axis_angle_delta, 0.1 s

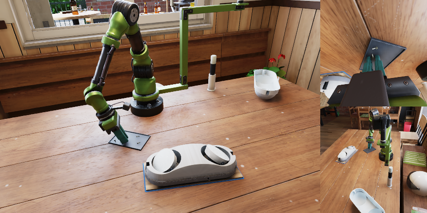R 238 -156 20, 7 37 -93, -99 15 -1, 12. Camera 967 -203 556, -84 24 -49, 30 95 -5

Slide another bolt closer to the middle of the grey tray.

position: 0.0 0.0 0.5; rotation: 0.17 0.18 0.97 2.1
